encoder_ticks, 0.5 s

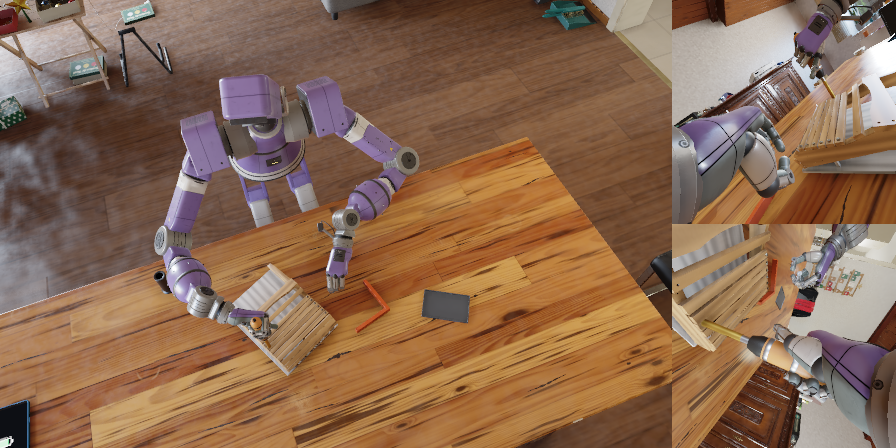R joints 57 40 -18 92 89 -50 -122, 642 -200 960, 92 15 -37, -18 98 -6, 0, tips 66 96 78, 21 32 75, 5 28 62, -11 28 52. L joints 58 45 -60 122 4 -46 51, 499 41 866, 39 -22 -89, -77 45 -45, 2, tips 18 -34 106, 18 -60 108, 7 -43 74, -10 -40 66. Torso joints 419. Base. Camera 1224 -98 2397, -52 12 -84, 34 94 -7
2692,2501,1842,3090,3059,1484,655,0,66,96,78,21,32,75,5,28,62,-11,28,52,2711,2558,1362,3435,2096,1529,2628,2,18,-34,106,18,-60,108,7,-43,74,-10,-40,66,419,0,0,2048

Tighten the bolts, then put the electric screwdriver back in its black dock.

2693,2502,1841,3090,3059,1482,659,0,64,95,80,21,31,69,6,30,59,-11,30,50,2711,2558,1362,3436,2095,1529,2629,2,18,-34,106,18,-59,108,6,-43,74,-10,-40,65,419,0,0,2048
